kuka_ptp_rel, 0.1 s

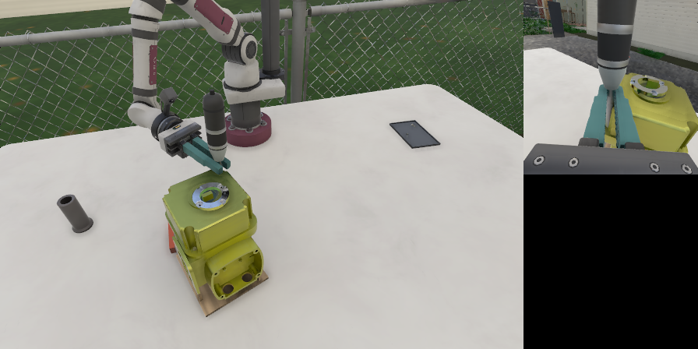R joints 49 41 119 61 96 -10, 415 -117 207, 79 60 -15, 60 -80 1, 10. Camera 866 -125 561, -74 15 -65, 22 97 -4

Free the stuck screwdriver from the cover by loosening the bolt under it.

PTP_REL {A1 0.00, A2 1.19, A3 -3.09, A4 -3.86, A5 1.92, A6 0.84}
GRIP(0.0)
